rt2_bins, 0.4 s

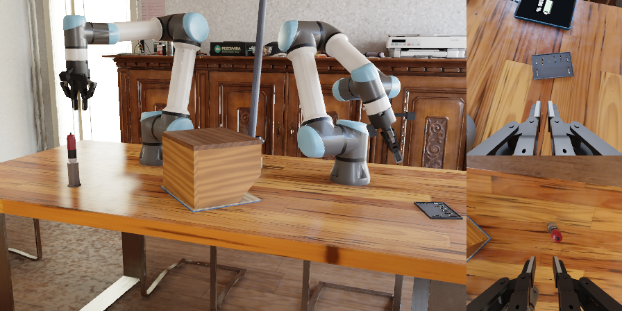R 480 -482 302, 0 0 -100, 11 -99 0, 27. L 322 585 171, -8 41 -91, 98 21 1, 10. Camera 1868 602 491, -92 -33 -22, -34 94 0

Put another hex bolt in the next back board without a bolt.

0 128 128 128 128 128 128 174 123 197 103 158 135 132 225
